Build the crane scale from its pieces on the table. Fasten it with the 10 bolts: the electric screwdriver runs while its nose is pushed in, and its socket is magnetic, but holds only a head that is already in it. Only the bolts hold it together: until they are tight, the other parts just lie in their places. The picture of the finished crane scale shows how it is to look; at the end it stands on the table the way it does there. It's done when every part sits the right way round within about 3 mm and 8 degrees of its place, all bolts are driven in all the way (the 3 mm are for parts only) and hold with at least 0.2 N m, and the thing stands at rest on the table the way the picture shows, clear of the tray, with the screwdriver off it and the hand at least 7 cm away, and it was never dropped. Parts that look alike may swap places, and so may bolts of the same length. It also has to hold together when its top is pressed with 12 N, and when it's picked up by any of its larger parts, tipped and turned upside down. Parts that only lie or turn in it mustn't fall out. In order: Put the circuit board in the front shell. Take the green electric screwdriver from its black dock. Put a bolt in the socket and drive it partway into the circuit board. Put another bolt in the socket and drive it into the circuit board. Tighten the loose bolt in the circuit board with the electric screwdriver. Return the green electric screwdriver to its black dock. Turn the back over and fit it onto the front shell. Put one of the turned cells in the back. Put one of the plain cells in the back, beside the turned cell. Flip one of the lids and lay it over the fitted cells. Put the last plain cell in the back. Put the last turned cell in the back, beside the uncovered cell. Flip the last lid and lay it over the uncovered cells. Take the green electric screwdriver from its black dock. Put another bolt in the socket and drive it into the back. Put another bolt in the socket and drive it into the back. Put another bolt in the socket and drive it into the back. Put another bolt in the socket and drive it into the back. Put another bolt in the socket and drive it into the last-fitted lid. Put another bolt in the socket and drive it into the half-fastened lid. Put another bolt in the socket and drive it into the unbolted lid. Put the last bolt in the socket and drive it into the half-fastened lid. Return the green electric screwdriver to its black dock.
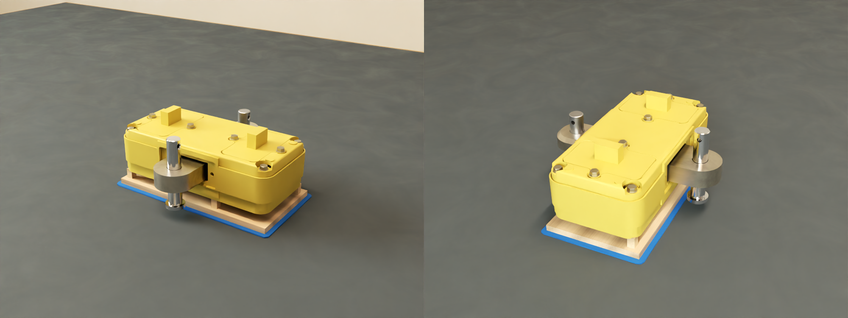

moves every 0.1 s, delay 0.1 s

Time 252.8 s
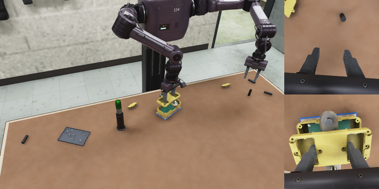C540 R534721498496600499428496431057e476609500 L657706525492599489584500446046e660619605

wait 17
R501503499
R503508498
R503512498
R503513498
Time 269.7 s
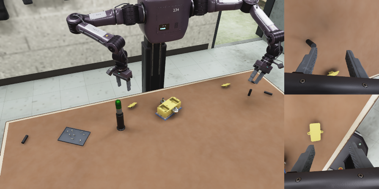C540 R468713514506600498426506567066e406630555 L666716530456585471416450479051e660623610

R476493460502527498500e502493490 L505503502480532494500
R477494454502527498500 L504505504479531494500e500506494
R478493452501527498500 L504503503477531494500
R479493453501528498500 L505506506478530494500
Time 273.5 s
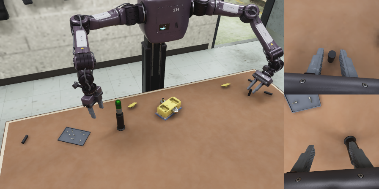C540 R440705455513599495537500593066e417621530 L667734530437571468453499588030e659633596

L500499501
L500499501500500500503
L500499501500500500503
L499499501499500500503
L499499501499500500503
L500499501500500500495
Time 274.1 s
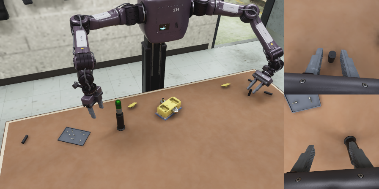C540 R440705455513599495537500593066e417621530 L667733530437571467453500589033e659633597

L500499501
hold
hold
hold
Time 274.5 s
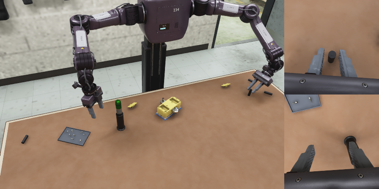C540 R440705455513599495537500593066e417621530 L667733530437571467453500589028e659633597

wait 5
L499499501500500500497
hold
hold
hold
hold
L500500501500500500497
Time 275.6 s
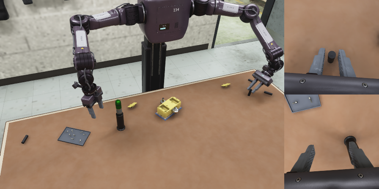C540 R440705455513599495537500593066e417621530 L667733530437571468453499589025e659633597

hold
L500499501500500500497
hold
L499499501500500500497
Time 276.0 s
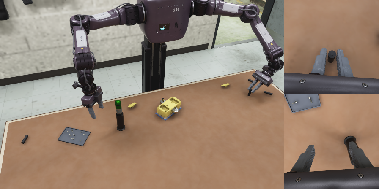C540 R440705455513599495537500593066e417621530 L668733530437571468453499588019e659633597

L499499501
L500499501500500500497
hold
L499499501500500500497
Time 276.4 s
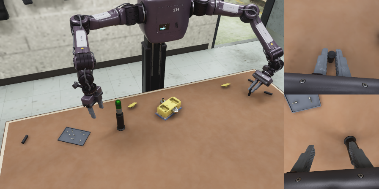C540 R440705455513599495537500593066e417621530 L667733530437571468453499589014e659633596

hold
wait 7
L499499500500500498500
L497499499503500493500
L495498498506500488500
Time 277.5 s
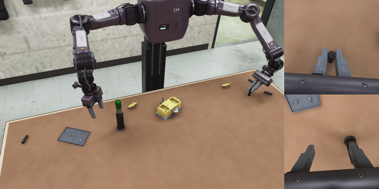C540 R440705455513599495537500593066e417621530 L667733530439573468453500588014e659633597

L494498498508500485500
L494499498509500484500e501491501
Re502496497 L495499498509500484500
L495500498509500484500e499493494
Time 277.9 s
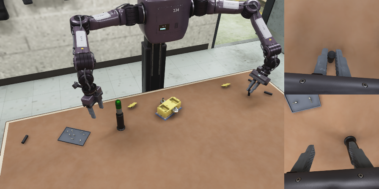C540 R440706455513599495537500593066e417622530 L665734529457588478453499588014e660627599

Re502497497 L494501498508500484500
L494503500509500484500e499501490
Re502495497 L495501497508501484500
L495504500509501484500e496503481
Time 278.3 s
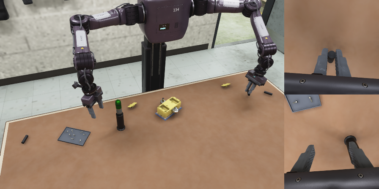C540 R440706455513599495537500593066e417621530 L663734528480598491453499588014e660624597

L496502497508500483500
L496504499508500485500
R500499501 L495503497505500489500
L494506499503500493500
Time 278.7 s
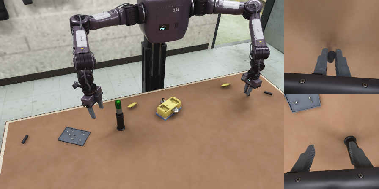C540 R440705455513599495537500593066e417621530 L661736526503600502454499589014e658624588

L494508500
L494510500501500499500
L496510500
L497509500
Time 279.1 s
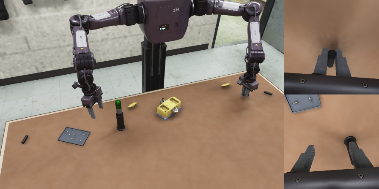C540 R440706455513599495537500593066e417621530 L658739525508600505454500589014e656626583

L498507500
L499505501
L500503501
L501503501
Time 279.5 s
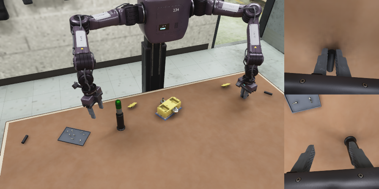C540 R440706455513599495537500593066e417621530 L657742525508600505453499589014e656627581

hold
hold
hold
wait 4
L500500501500500501512
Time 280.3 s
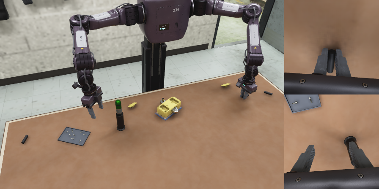C540 R440706455513599495537500593066e417621530 L658743525508600505453499589014e655627581

hold
L500500501499500500500
hold
hold
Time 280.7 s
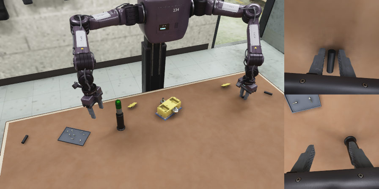C540 R440706455513599495537500593066e417621530 L657743525508600505453499589026e656627581

hold
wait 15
L500499501
L500494501
L500487501500499500504
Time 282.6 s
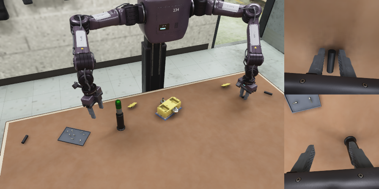C540 R440706455513599495537500593066e417621530 L657743525508600504453500589026e656627581

L502484501500491500500
L503485503499481500511
L504488504498471501500
L506491504498465501517
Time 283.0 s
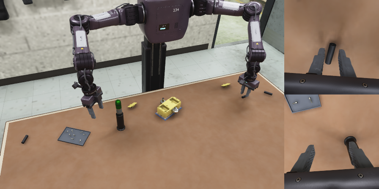C540 R440706455513599495537500593066e417621530 L658736525507600505437501577026e657626584

L506493504498462501500
L506493504498462501506e501500505
L506492504498462501500
L505492503497462500506
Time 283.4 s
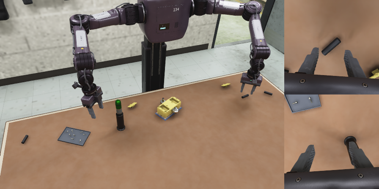C540 R440705455513599495537500593066e417621530 L661733527503600505405501530049e658626588

L505493504498463500500
L505492503498465501504
L505494503498469501500
L503495503498475501500
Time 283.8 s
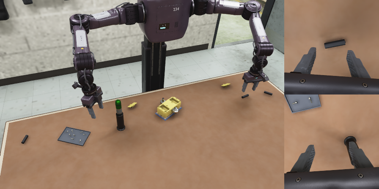C540 R440706455513599495537500593066e417620530 L663730528500600502403500476059e659627592

L502497503499483500500
L502498502499490500500
L501499501500495500500
L500499501500498500504
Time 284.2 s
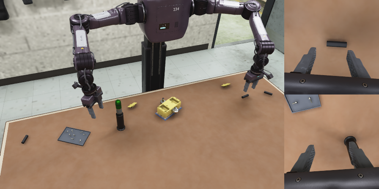C540 R440706455513599495537500593066e417620530 L664729528499600500411499454059e659627595

hold
hold
hold
L500500501500500500497
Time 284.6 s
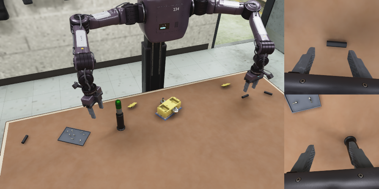C540 R440706455513599495537500593066e417620530 L664729528499600501412500453063e659627595

hold
hold
L500499501
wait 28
L498505500
